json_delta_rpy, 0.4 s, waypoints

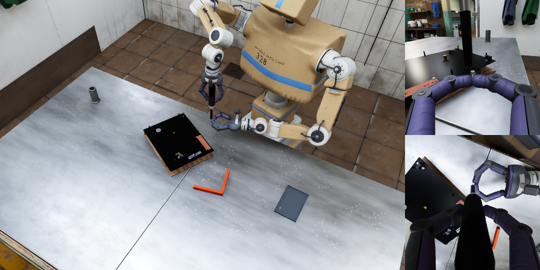R 405 -98 227, 2 1 -100, -52 85 0, 22, tips 0 -19 146, 0 20 146. L 403 -101 80, 57 -82 -3, -82 -57 0, 0, tips 0 7 130, 0 -6 130. Base. Camera 1240 671 1270, -47 -47 -75, -70 71 0

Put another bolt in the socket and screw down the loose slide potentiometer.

{"right": {"position": {"x": -5.5, "y": -2.3, "z": -5.5}, "rotation": {"roll": 0.0, "pitch": 0.1, "yaw": -3.0}, "grip": 0.06, "thumb": {"thumb_x": 0.0, "thumb_y": 27.2, "thumb_z": -13.1}, "index": {"index_x": 0.0, "index_y": -40.9, "index_z": -25.9}}, "left": {"position": {"x": 0.2, "y": -0.8, "z": 0.6}, "thumb": {"thumb_x": 0.0, "thumb_y": -4.4, "thumb_z": -2.9}, "index": {"index_x": 0.0, "index_y": 7.3, "index_z": -4.8}}}
